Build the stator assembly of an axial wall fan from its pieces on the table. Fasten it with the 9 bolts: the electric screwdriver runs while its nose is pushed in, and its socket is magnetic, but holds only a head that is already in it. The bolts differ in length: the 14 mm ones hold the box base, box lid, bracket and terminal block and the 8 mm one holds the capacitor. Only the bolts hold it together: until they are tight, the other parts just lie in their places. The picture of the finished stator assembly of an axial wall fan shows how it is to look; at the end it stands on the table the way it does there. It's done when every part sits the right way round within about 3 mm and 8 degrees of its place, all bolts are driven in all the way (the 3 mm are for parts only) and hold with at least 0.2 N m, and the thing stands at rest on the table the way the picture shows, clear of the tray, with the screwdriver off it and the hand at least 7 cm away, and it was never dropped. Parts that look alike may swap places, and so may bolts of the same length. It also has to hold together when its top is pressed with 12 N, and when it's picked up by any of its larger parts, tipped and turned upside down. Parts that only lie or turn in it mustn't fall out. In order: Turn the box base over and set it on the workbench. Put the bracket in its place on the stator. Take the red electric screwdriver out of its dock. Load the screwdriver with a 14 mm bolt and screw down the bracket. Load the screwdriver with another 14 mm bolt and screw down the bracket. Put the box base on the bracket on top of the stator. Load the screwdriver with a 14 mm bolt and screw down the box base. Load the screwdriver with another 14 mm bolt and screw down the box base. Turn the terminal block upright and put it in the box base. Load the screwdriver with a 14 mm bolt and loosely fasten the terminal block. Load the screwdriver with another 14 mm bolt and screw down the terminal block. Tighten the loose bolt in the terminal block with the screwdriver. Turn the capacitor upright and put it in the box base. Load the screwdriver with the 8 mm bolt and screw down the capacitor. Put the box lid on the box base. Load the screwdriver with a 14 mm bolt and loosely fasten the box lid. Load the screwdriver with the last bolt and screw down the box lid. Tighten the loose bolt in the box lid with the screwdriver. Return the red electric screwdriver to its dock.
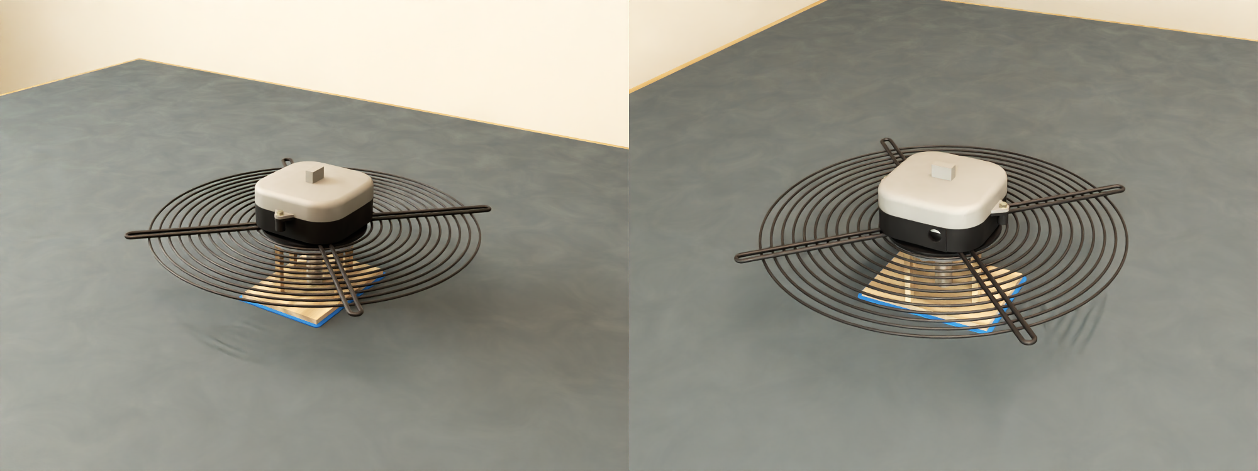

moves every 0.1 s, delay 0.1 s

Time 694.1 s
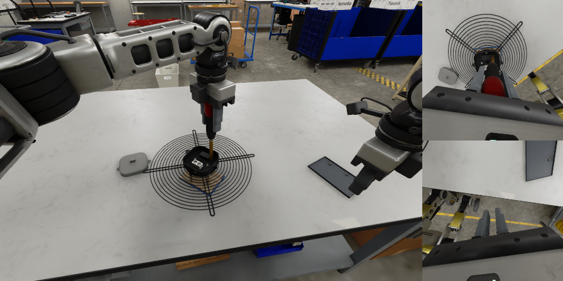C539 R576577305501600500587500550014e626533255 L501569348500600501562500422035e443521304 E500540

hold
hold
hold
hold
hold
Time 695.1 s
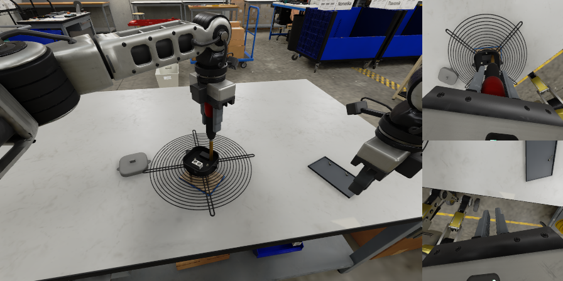C539 R576577305501600500587500550014e626533255 L501569348500600501562500422035e443521304 E500540

L500504500
hold
L500505500
hold
L500504500
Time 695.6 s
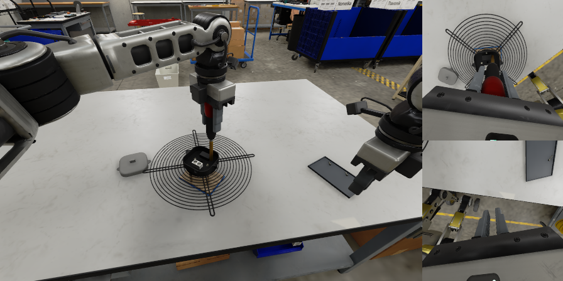C539 R576577305501600500587500550014e626533255 L501569348500600501562500422035e443521304 E500540

hold
hold
hold
L500504500
hold
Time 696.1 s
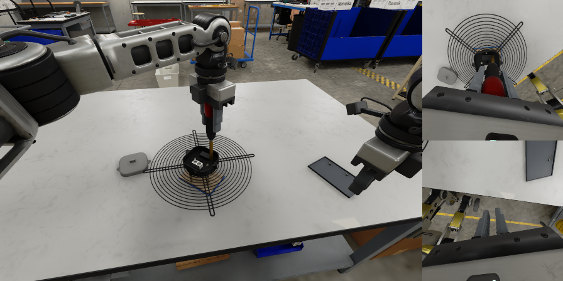C539 R576577305501600500587500550014e626533255 L501569348501600501563500422035e443521304 E500540

hold
hold
hold
hold
hold
L500505500
hold
hold
L500504500
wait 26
L500502500499496500500
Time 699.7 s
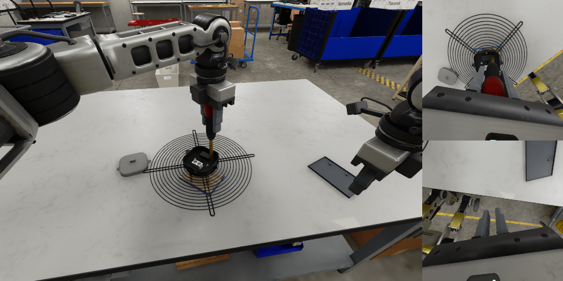C539 R576577305501600500587500550014e626533255 L501569348501600501562500422035e443521304 E500540

L499500500499492500500
L500499500500493500500
L500499500
L500494500
L500488500
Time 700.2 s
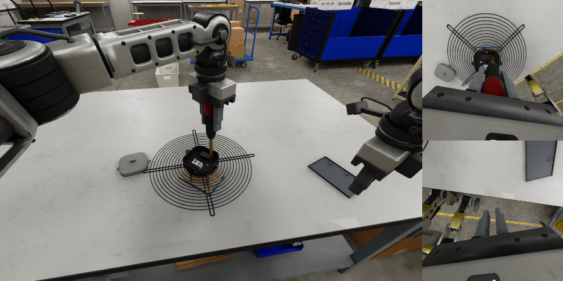C539 R576577305501600500587500550014e626533255 L501569348501600500568500427035e443521304 E500540

L500487500
L500493499
hold
hold
hold
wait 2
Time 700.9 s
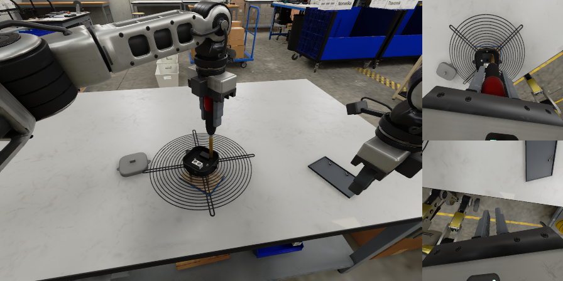C539 R576577305501600500587500550014e626533255 L501565348501600501568500427035e444519304 E500540

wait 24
L500498500
L500489500
L500479500
L493472498500499500500
L482472495500498500500
L469481491500497500500
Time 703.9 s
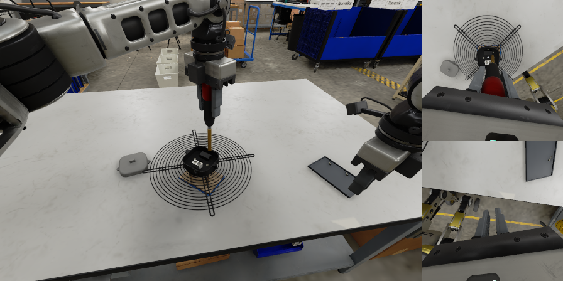C539 R576577305501600500587500550014e626533255 L498556348501600501569500428035e444515303 E500540

L459491487499496500500e458502495
Re500497500 L454497485499496500500
L454499486500496500500
L454498485500496501500
L453498485499495501500e458495480
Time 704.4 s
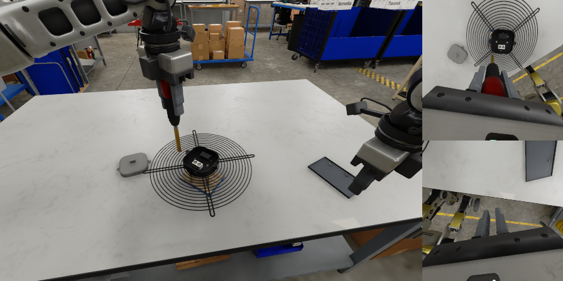C539 R576578305501600500587500550014e626532255 L476553341501600501574500433035e422515300 E500540

L452497485499495500500
L451497485499496500500
L451497486500496500500
L451497486500496500500
L451497486500496500500
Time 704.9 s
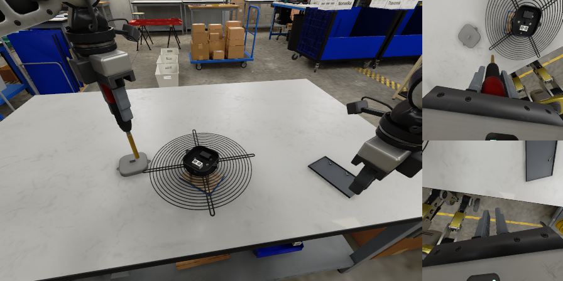C539 R576577305501600500587500550014e626532255 L450551333501600501579500439035e399514288 E500540

L451498486499495501500
L452499486499495501500e474503471
L454499486500496500500
L453498486500496500500
L452498487500496500500
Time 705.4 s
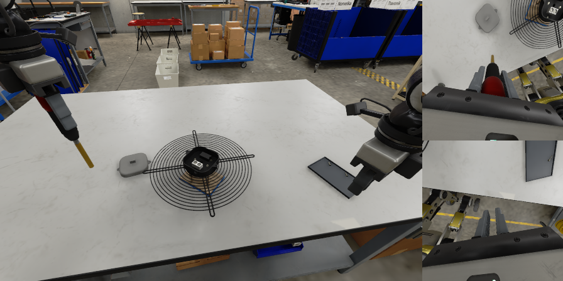C539 R576578305501600500587500550014e626532255 L424551325501600501584500446035e384518272 E500540

L452498487500496500500
L452500485500495501500
L454501486500495501500
L457500487500496500500
L468500490
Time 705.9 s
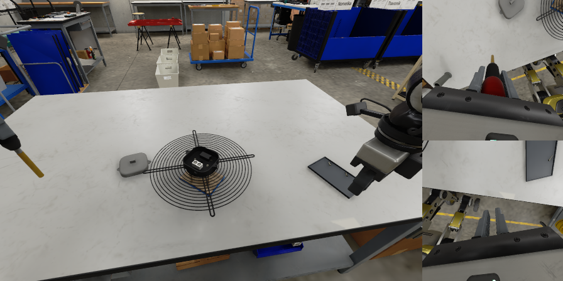C539 R576578305501600500587500550014e626532255 L398552318500600501588500453035e375522256 E500540

L480500493500498500500
L491499497
hold
L500499500
hold
hold
